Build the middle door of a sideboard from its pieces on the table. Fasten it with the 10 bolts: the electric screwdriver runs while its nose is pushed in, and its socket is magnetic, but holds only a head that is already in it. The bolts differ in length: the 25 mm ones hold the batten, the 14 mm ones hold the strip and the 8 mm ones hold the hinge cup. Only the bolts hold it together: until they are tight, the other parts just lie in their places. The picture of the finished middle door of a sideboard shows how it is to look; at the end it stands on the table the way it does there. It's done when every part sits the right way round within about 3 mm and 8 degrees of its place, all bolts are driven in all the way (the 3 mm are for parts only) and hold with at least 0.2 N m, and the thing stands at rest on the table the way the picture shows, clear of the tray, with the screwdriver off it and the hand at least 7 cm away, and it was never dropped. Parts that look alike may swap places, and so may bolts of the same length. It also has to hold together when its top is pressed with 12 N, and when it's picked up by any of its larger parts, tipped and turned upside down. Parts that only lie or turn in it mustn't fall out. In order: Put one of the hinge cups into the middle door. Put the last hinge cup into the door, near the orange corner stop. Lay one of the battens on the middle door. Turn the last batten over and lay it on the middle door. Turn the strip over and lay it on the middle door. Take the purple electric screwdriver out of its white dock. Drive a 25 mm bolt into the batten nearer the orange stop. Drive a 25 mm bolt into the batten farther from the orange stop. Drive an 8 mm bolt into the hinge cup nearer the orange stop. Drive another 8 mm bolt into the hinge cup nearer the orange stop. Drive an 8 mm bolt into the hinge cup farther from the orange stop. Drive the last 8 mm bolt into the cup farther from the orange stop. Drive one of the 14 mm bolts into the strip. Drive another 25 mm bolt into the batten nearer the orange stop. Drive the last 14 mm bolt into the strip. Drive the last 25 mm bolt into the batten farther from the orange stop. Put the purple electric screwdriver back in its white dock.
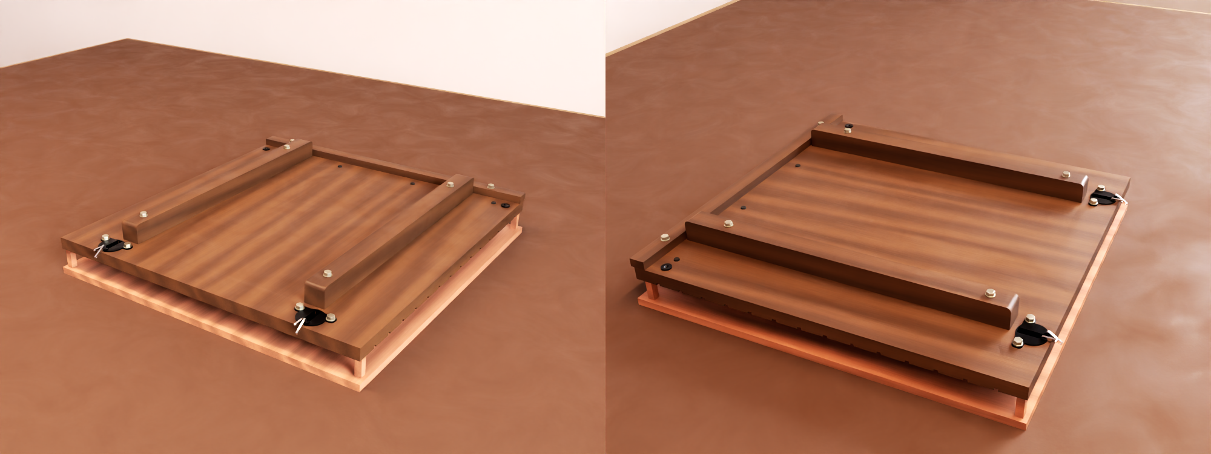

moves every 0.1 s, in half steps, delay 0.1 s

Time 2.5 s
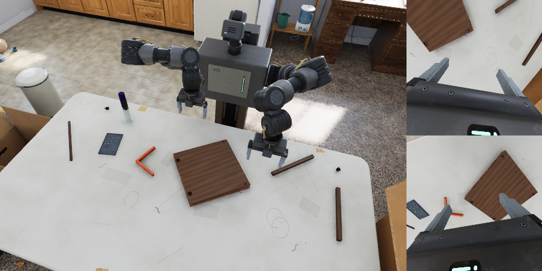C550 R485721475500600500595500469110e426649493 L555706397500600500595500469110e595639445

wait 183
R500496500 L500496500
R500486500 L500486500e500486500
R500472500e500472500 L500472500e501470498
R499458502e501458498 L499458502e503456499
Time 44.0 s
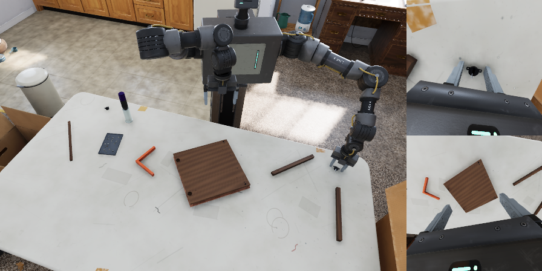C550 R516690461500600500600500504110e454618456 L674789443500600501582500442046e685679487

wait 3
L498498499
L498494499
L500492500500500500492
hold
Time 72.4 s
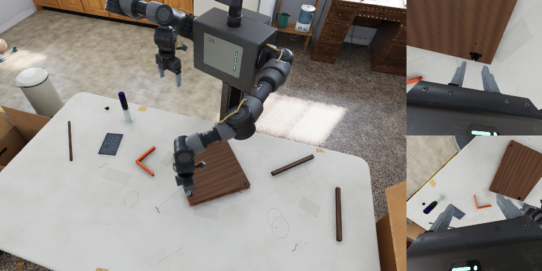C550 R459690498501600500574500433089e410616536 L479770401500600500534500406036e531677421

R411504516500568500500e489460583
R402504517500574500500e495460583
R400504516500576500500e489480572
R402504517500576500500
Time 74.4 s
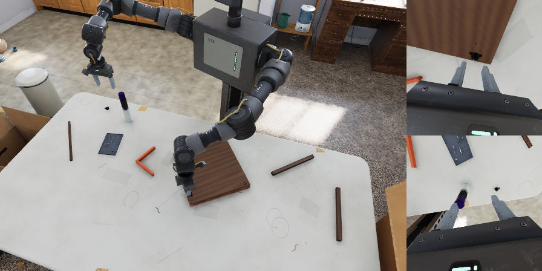C550 R369724529501600500406501534076e388638585 L479770401500600500534500406036e532677420

R453572549499574502500
R460574550499574502500
R463576551499576502500
R463578551499576502500e494558523
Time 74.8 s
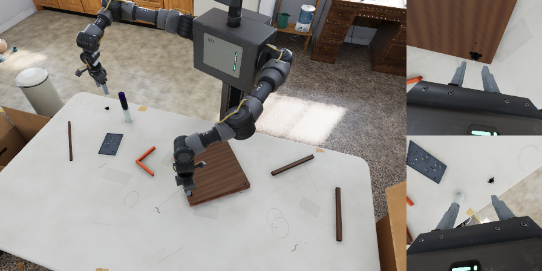C550 R359739539501600500438501578076e386648590 L479770401500600500534500406036e531677420

R463580551500576500500
R463576551500574500500
R467570549501570503500e500552513
R473558540501558503500 Le500496500
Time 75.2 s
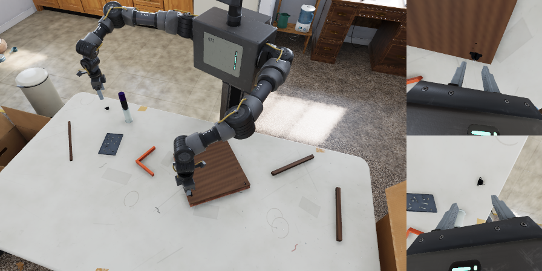C550 R351756550501600500488500599076e385660594 L479770401500600500534500406036e531677421

R480542528500540500500e499534506
R487522514499524502500 Le497494501
R497512507500512500500e500512504
Le497494501
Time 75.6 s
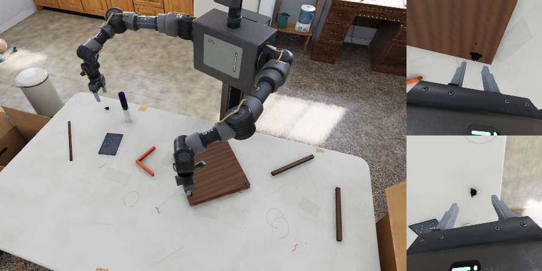C550 R347765557501600500520500598076e385667595 L479770402501600500534500406036e532677420

Re501506503
Le497494503
Re500506504
Le497494503
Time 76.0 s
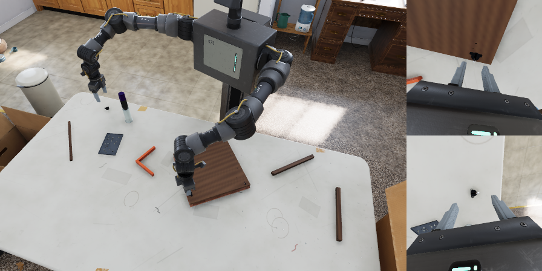C550 R347766557501600500522500598076e385666595 L479770402501600500534500406036e532677420

Re500508504
Le497492503
Re500508504
hold
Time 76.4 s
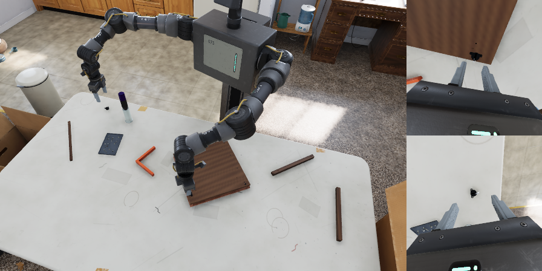C550 R347766557501600500522500598076e385667595 L479770402501600500534500406036e532677420

hold
hold
hold
hold
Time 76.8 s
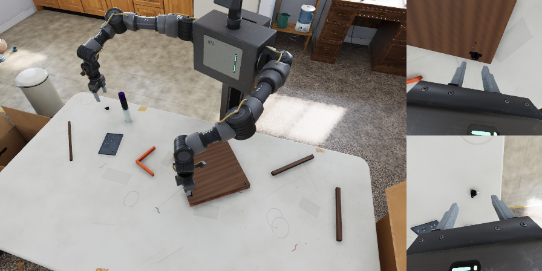C550 R347765557501600500522500598076e385667595 L479770401500600500534500406036e532677420

hold
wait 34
R500502500500494500470
R501506498500482500500
R502512496500462500500e500512500
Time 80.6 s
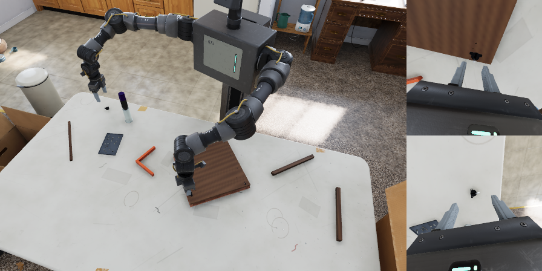C550 R347766557501600500519500598076e385667595 L479770401500600500534500406036e532677420

R504522495500438500500 Le500500500
R504530495500416500500e499518493
R504534491499398502500 Le497494503
R505542494500394500500e500526487
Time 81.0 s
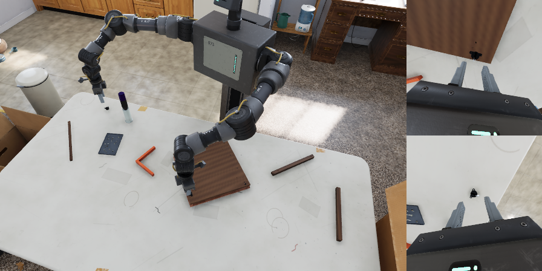C550 R347771556501600500470500595046e384669593 L479770401500600500534500406036e532677420

R503536488499394502500 Le497492503
R504540495500408500500e499528488
R502532492498424499500
R503534499500446500500e502532495
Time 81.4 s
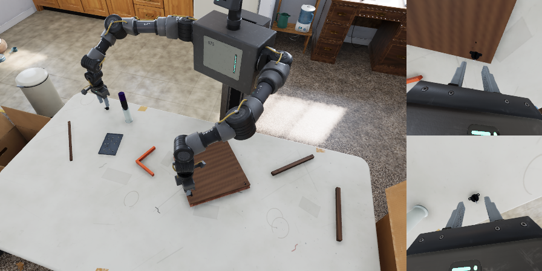C550 R348779554501600500415501553046e384672590 L479770401500600500534500406036e532676420

R499520497499468502500
R502514501
R502506501500496500500
hold
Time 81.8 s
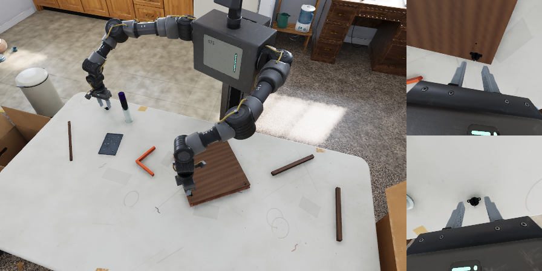C550 R348783554500600500406500534046e384677588 L479770402500600500534500406036e532676420

hold
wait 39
R500502500
R502504501
R502508501500502500500
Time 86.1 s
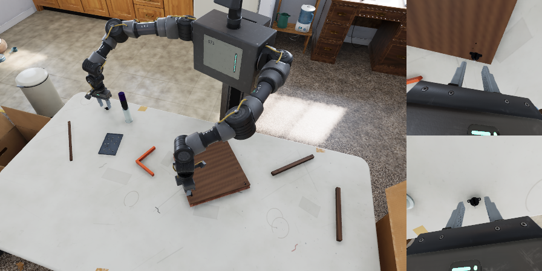C550 R348783554500600500406500534046e384677588 L479770401500600500534500406036e532676420

R500508500
R500510500500502500500
R500510500500502500500
R500510500500502500500
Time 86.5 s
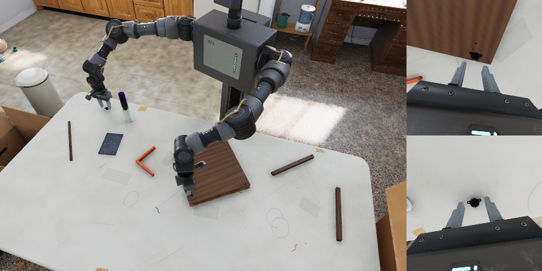C550 R348785554500600500406500535046e384678588 L479770401500600500534500406036e532676420

R500510500
R502510501
R500508500
R500506500
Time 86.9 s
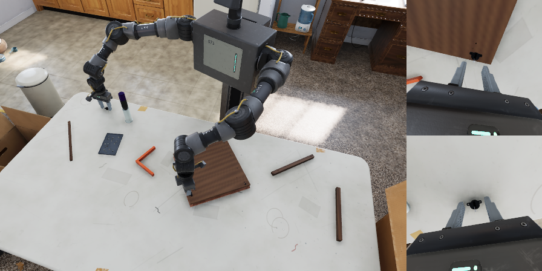C550 R348788554500600500407500536046e384680587 L479770401500600500534500406036e532676420

R500506500
R500506500
R500504500
R500500500
